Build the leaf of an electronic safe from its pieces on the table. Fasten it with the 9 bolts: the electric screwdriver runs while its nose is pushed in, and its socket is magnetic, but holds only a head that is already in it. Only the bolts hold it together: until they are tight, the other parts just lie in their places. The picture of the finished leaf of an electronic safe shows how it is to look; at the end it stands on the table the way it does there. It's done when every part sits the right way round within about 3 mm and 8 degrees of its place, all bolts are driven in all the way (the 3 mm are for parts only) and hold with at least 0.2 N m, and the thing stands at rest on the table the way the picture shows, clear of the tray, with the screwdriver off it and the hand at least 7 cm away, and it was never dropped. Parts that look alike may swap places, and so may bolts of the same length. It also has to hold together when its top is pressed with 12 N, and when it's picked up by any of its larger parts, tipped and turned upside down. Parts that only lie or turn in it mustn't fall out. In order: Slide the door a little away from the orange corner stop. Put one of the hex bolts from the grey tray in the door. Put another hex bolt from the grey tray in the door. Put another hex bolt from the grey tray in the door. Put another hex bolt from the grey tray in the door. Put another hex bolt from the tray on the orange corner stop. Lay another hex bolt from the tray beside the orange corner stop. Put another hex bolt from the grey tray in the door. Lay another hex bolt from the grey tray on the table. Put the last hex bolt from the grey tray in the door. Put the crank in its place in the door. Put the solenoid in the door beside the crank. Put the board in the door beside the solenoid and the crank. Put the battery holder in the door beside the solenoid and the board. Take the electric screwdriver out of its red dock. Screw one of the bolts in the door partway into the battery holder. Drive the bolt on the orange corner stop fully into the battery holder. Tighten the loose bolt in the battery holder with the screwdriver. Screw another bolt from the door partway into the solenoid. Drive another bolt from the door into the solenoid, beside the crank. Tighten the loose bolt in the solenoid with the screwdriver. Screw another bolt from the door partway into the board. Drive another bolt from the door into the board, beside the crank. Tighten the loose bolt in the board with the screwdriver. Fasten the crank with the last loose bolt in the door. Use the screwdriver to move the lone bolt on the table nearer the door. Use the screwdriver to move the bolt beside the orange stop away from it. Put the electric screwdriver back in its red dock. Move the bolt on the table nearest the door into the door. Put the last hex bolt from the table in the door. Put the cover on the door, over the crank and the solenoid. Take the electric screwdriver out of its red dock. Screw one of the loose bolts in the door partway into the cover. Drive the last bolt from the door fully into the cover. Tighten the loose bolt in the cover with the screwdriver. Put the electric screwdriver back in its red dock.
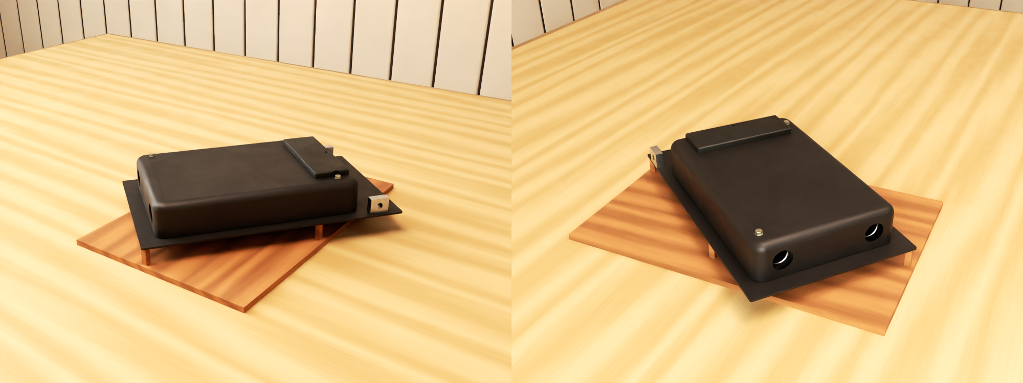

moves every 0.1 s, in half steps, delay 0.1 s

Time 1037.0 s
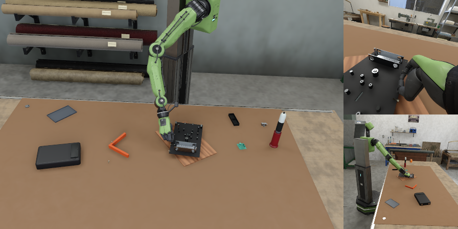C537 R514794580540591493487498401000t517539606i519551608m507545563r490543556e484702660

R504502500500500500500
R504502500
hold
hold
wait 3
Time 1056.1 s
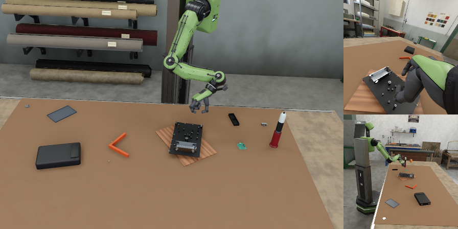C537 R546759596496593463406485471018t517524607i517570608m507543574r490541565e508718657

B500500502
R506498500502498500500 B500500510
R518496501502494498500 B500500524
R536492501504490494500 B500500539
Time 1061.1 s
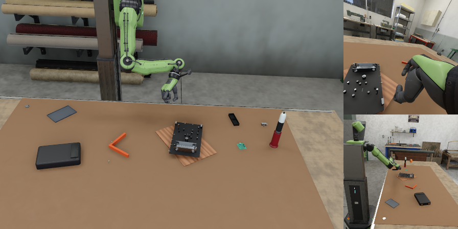C537 R507758619515593466434484427018t517524607i517570608m507543574r490541565e446718652

B474500500
B483500500
B492500500
B498500498
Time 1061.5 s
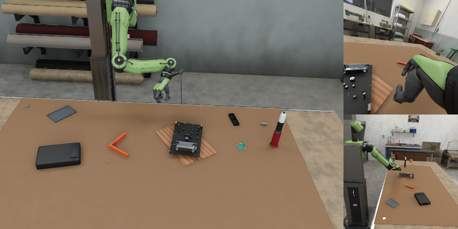C537 R497758619515593466434484427018t517524607i517570608m507543574r490541565e435718652

R499504497499502502500 B500500493
R490504494497504501500 B500500485
R479504489496506502500 B500500476
R472504488495506501500 B500500468
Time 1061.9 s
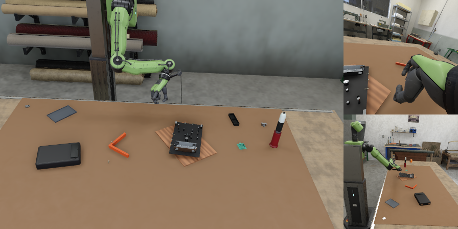C537 R492759616513593465430483430018t517524607i517570608m507543574r490541565e432718652

R471508486494508503500 B500500461
R475508487494508503500 B500500455
R476506490496506503500 B500500449
R475506493496506503500 B500500443
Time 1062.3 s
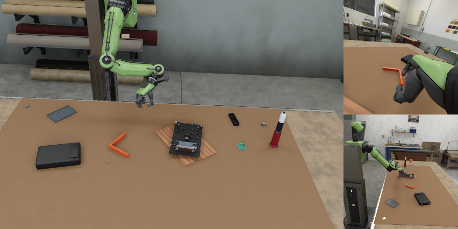C537 R466761604503591459419479445018t517524607i517570608m507543574r490541565e413717650

R475506494495506502500 B500500437
R476506495497506503500 B500500432
R478506495497506503500 B500500427
R480506497497506503500 B500500423
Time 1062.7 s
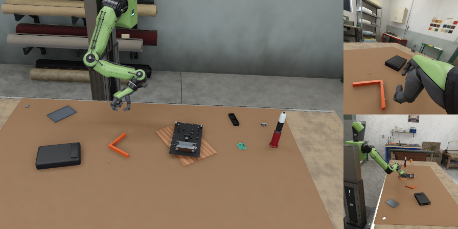C537 R430762596491590458409476466018t517524607i517570608m507543574r490541565e391716652

R480504500497504503500 B500500419
R484504502498504502500 B500500416
R486502503498502502500 B500500414
R490502502498502502500 B500500413
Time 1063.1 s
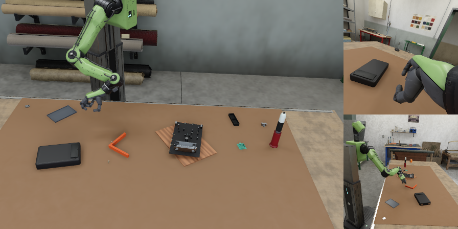C537 R394763596480589460404474489018t517524607i517570608m507543574r490541565e372715658

R492500502 B500500411
R494500503 B500500411
R494500503 B500500411
R498500502500502500500 B500500412
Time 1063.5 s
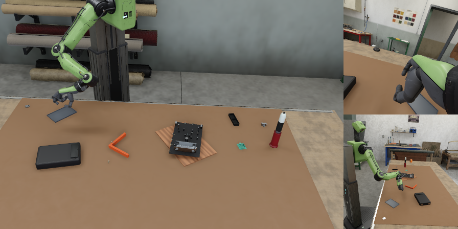C537 R352763607469589466405473514018t517524607i517570608m507543574r490541565e347715672

B500500413
R504498499500500500500 B500500416
R507496495499498498500 B500500420
R510494493499496498500 B500500423
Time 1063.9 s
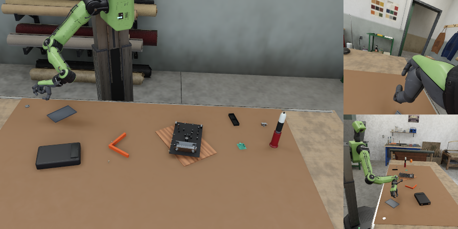C537 R315763629462589475412473539018t517524607i517570608m507543574r490541565e325715696

R511494491501496497500 B500500427
R511496491501496497500 B500500432
R513496488500496497500 B500500437
R514494486499496496500 B500500443
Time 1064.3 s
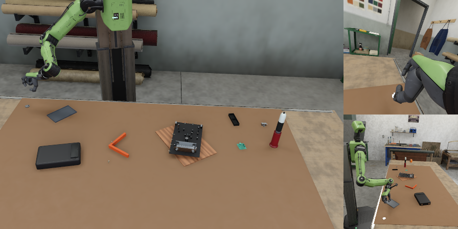C537 R295763647460590481419474552018t517524607i517570608m507543574r490541565e317715709

R515492484499496496500 B500500449
R516492482499494496500 B500500456
R515492481499494496500 B500500463
R516492479500494494500 B500500470
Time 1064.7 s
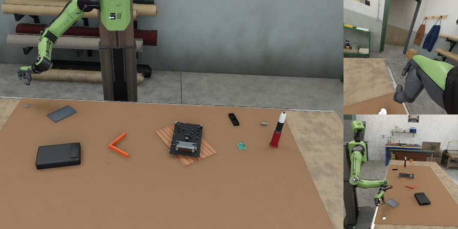C537 R284761661461591485424477561018t517524607i517570608m507543574r490541565e312716723

R518492479500494494500 B500500477
R519492477499492494500 B500500485
R519492477497492495500 B500500493
R516492477497492495500
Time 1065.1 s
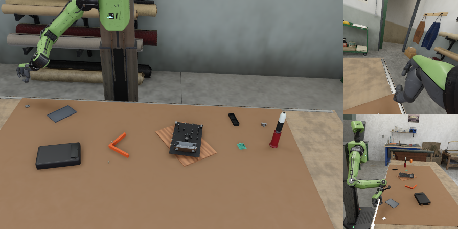C537 R281760664464592485424481562018t517524607i517570608m507543574r490541565e311717728

R513494480498494496500
R510496487500496497500
R506498492500498497500
hold
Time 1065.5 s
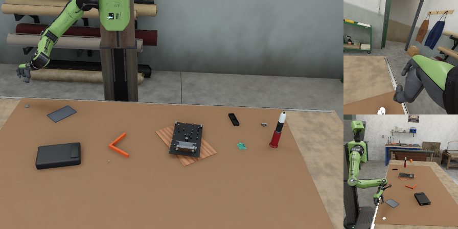C537 R284759660467593482421484559018t517524607i517570608m507543574r490541565e311718727

hold
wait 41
R500502500
R500510500e500512500
R500522500e500524500
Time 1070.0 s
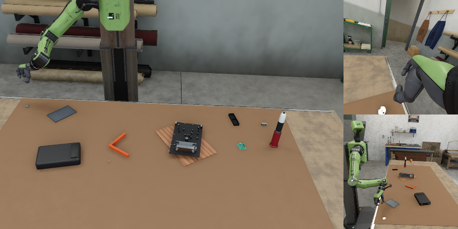C537 R284759660468593482421484559018t517524607i517570608m507543574r490541565e312718726

R500528500e500530500
R500520500
hold
hold
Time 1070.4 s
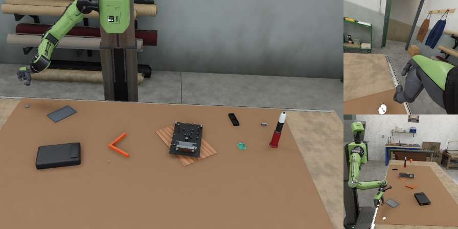C537 R284763660468593482421484559018t517524607i517570608m507543574r490541565e312722726

hold
hold
hold
hold
R501508498501502498500
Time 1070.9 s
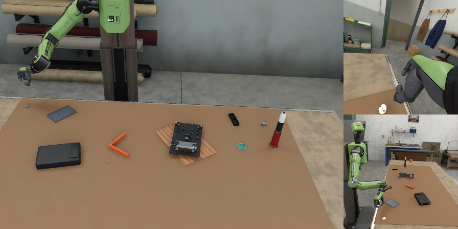C537 R284763660468593482421484559018t517524607i517570608m507543574r490541565e312722726

R504530495503506492500
R505556494505510487500
R508578493505514484500
R515584494506514482500
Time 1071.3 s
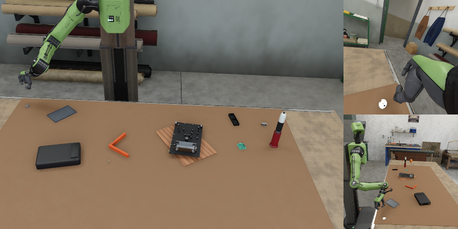C537 R285772659474595486423488563018t517524607i517570608m507543574r490541565e315725724

R521576496505512484500
R521562499505508487500
R517550498505506491500
R512536497503504492500
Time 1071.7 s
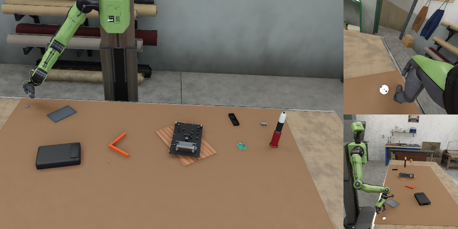C537 R289787659484598492427494568018t517524607i517570608m507543574r490541565e323731718

R507518498
hold
hold
hold
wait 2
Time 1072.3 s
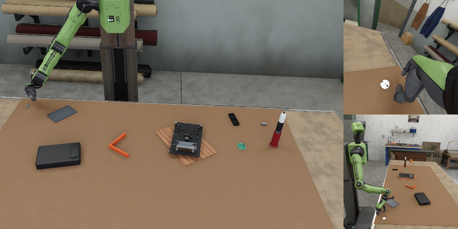C537 R290790659486599493428495569018t517524607i517570608m507543574r490541565e326732716

R500496500
R500494500
hold
hold
hold
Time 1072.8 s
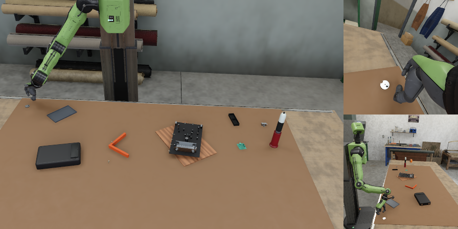C537 R290789659486599493428495569018t517524607i517570608m507543574r490541565e325732716

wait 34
R500506500
R500514500e500516500
R503518500
R501512498
hold
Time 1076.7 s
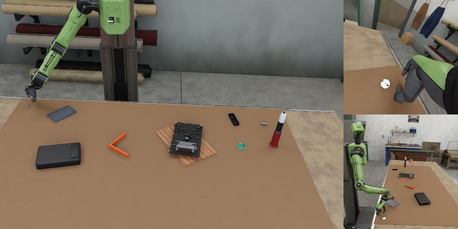C537 R290792659486599493428495569018t517524607i517570608m507543574r490541565e325734716

hold
R502500501
hold
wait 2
R501490488505500497500
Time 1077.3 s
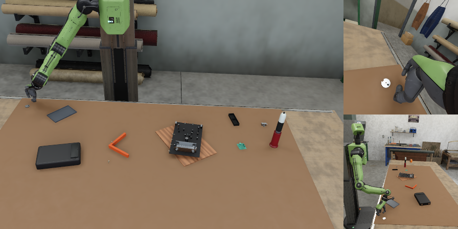C537 R290792659486599493428495569018t517524607i517570608m507543574r490541565e326734716

R502478478511500493500
R502478478511500493500
hold
hold
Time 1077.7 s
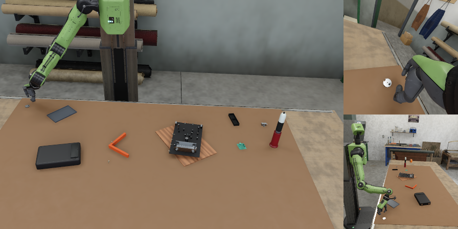C537 R290789656490599498428495569018t517524607i517570608m507543574r490541565e326733711

hold
hold
hold
hold
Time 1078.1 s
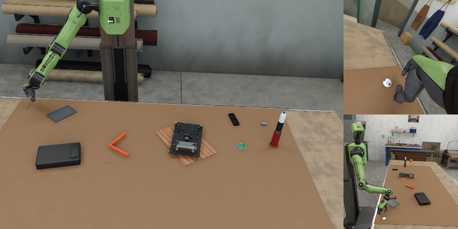C537 R290789656491600498428494569018t517524607i517570608m507543574r490541565e326733711

R500498500
R500496500
R500494500
hold
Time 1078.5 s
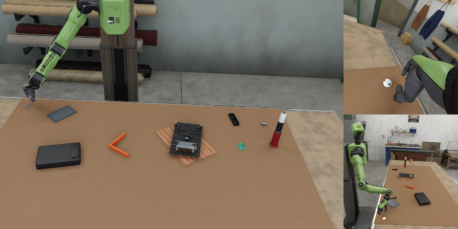C537 R290789656490600498428494569018t517524607i517570608m507543574r490541565e326733711

hold
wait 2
R501498498
hold
hold
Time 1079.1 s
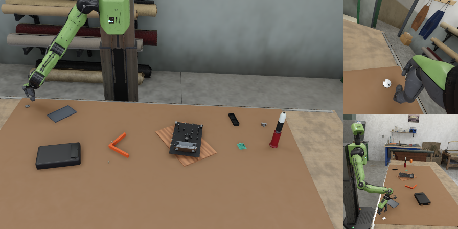C537 R290788656490600498428494569018t517524607i517570608m507543574r490541565e326733711

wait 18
R495506496
R486514492498500499500
R480522484497502498500
R478528480495502496500
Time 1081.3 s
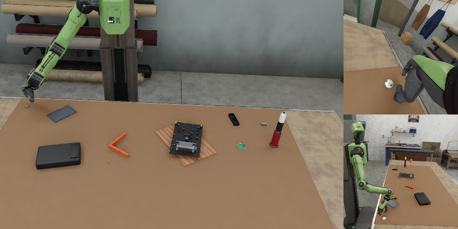C537 R289790655491600498428495569018t517524607i517570608m507543574r490541565e326732710

R482530481495500496500
R489528489494500498500
R495524494496500499500
R500522497496500499500
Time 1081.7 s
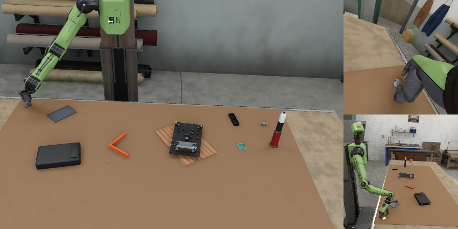C537 R285796651494600494428499570018t517524607i517570608m507543574r490541565e327731705

R501516498
R501508498
R500502500500500500500
hold
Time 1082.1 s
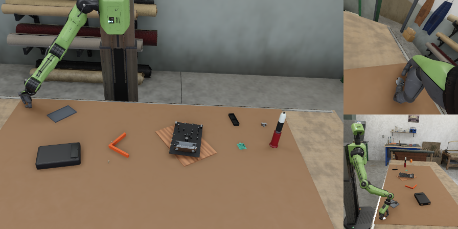C537 R285799651494600493428501570018t517524607i517570608m507543574r490541565e328732704

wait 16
R500502500
R500506503501500498500
R500508503
R502510501502498497500
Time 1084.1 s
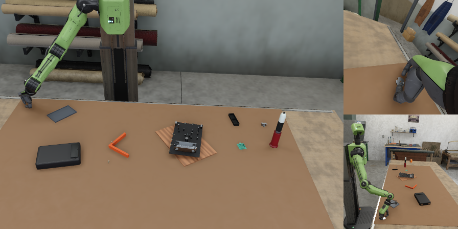C537 R285800651495600493428501570018t517524607i517570608m507543574r490541565e329732704

hold
R501502498501500498500
R500500500
hold
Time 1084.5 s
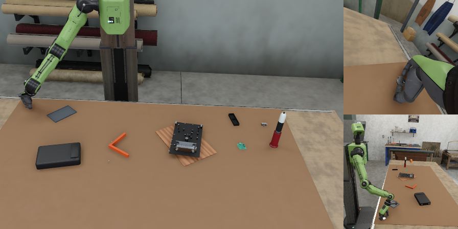C537 R285801651496600494428501569018t517524607i517570608m507543574r490541565e329731703

hold
hold
R500500500
hold
hold
R500500500
hold
hold
hold
hold
R500502500
hold
R501502498
R501502498
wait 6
Ri500499500
hold
R500502500
Rt500501500
Rt500503499i500497499
Rt500508498i501493498m500500498r500500498
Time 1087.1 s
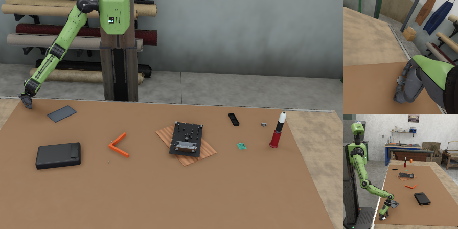C537 R285801651496600494428501569018t517524607i517570607m507543574r490541565e329731703

R500502500t501512496i502489496m500500497r500500497
R500502500t501510497m500500497r500500497
Rt500505499i500496499m500500497r500500497
Rt500502500i500498500m500500497r500500497
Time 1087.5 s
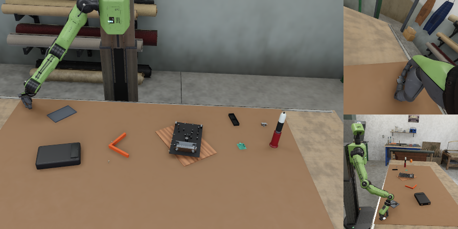C537 R286801651496600494428502569012t517528606i518566607m507543571r490541562e329731703

Rt501505498i501495498m500500497r500500497
Rt501507497i501493497m500500497r500500497
Rt501506498i501494498m500500497r500501497
Rt501507498i501493498m500500497
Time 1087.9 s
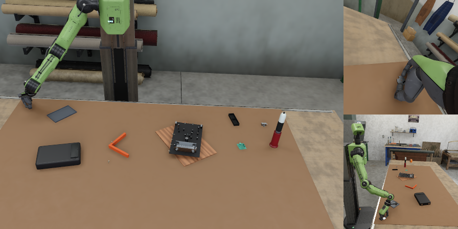C537 R286801651496600494428502569012t517528606i517566607m507544567r490541558e329731703

Rt501512496i502489496m500501498r500501499
Rt502515494i503486494r500501499
R500502500t502516493i503485493m500501499
hold
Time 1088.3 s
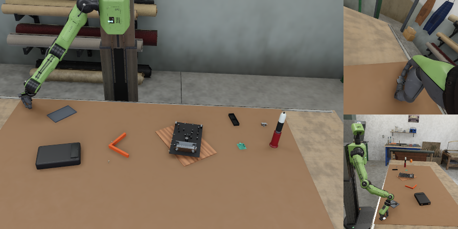C537 R286801651496600494428501569012t517528606i519566607m507545564r490543556e329731703

hold
Ri501486494m500500499
Rt501515494
Ri502486494
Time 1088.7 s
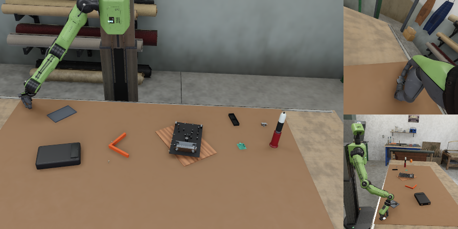C537 R286801651496600494428502569012t517528606i517566607m507545563r490543556e329731703

R499498502
R500492503502500501500
R500482503503500502500t501514494i502487494
R499472502
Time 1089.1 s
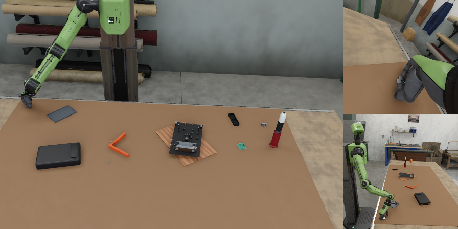C537 R286800651496600495428501569012t517528607i517566607m507545563r490543556e329731703

R499462502502500504500t501513494i502489495
R503452502503500505500t501512494
R503458502
R502478501t501512495
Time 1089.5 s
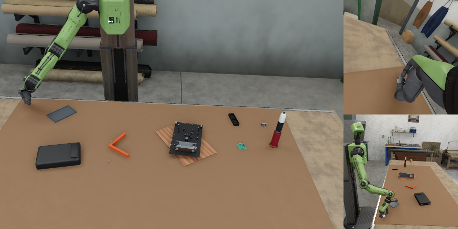C537 R286791652493600497428497569012t517528607i517566607m507545563r490543556e326731706

hold
R500500500500500500500i502490495
hold
Rt501511495
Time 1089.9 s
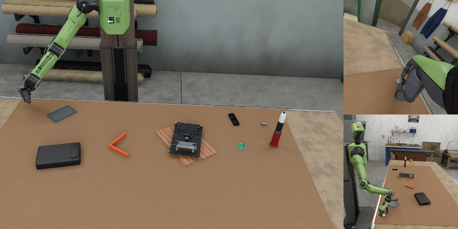C537 R286791652493600497428496569012t517528607i518566607m507545563r490543556e326731706

hold
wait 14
Ri502490496
hold
hold
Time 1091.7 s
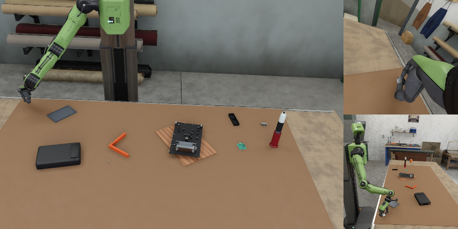C537 R286791652492600497428496569012t517528607i518566608m507545563r490543556e326731706

hold
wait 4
Ri501491496
hold
hold
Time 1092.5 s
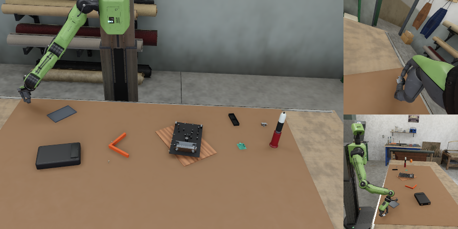C537 R286791652492600497428496569012t517528607i518566608m507545563r490543556e326731706

hold
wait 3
R500498500
R494482495498500503500
R486460489495498506500
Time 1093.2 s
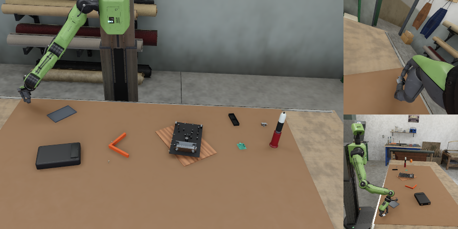C537 R285790652492600497428496569012t517528607i518566608m507545563r490543556e326731706

R478434480493498509500t501510496
R471416475491498511500
R473404473490498513500
R476400476490498513500
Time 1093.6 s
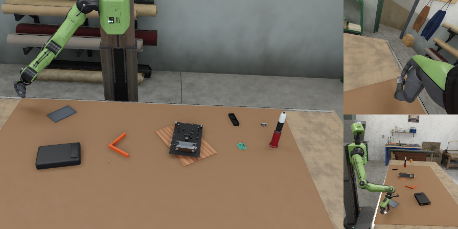C537 R280773646484598491427495568012t517528607i518566608m507545563r490543556e320726706

R482408481490498513500
R487420485491498511500
R493450492
R497478498498500503500
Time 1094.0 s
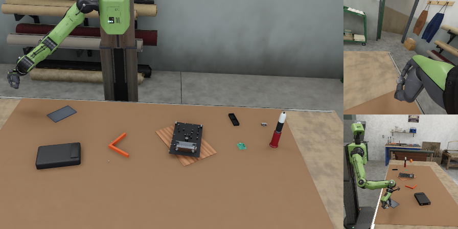C537 R277758643477596485427493568012t517528607i518566608m507545563r490543556e316722706

hold
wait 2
B500500501
R505500497500498500500 B500500510
R517498485498494496500 B500500525
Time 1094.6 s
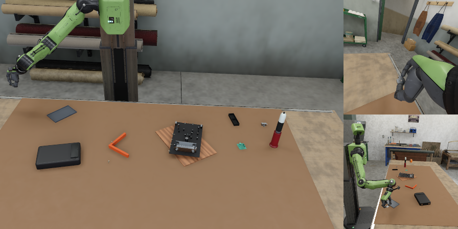C537 R276757643477596485427493568012t517528607i518566608m507545563r490543556e315721706

R534496470495488493500 B500500540
R541494466495488493500 B500500542
R527496481498492496500 B500500531
R496500504501502501500 B500500516
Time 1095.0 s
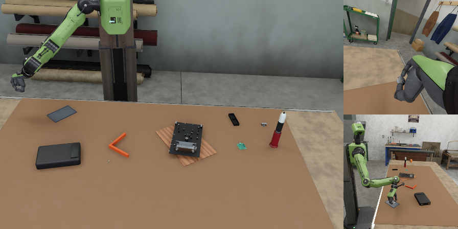C537 R293756626483596479417498556012t517528607i518566608m507545563r490543556e323722695

R475504517501508504500 B500500517
R484502510501504501500 B500500530
R513498490499496499500 B500500541
R527496483499492496500 B500500538
